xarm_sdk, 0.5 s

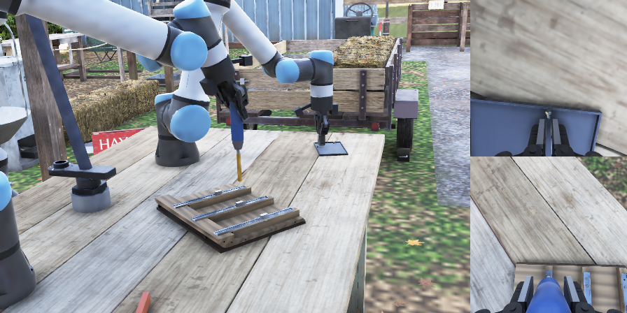R 384 124 244, 25 34 -91, 81 -59 0, 32. L 509 637 38, 0 0 -100, -41 91 0, 5. Camera 804 -1100 524, -32 90 -30, 95 32 -5
right.set_servo_cartesian([384.1, 124.4, 243.7, 179.9, -25.0, 54.1])
right.set_gripper_position(316)
left.set_servo_cartesian([509.5, 636.9, 37.7, -180.0, -0.2, -155.7])
left.set_gripper_position(50)

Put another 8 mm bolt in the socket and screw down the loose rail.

right.set_servo_cartesian([384.0, 124.3, 244.6, 179.9, -24.9, 54.2])
right.set_gripper_position(0)
left.set_servo_cartesian([509.2, 636.9, 30.7, -180.0, -0.2, -155.6])
left.set_gripper_position(75)
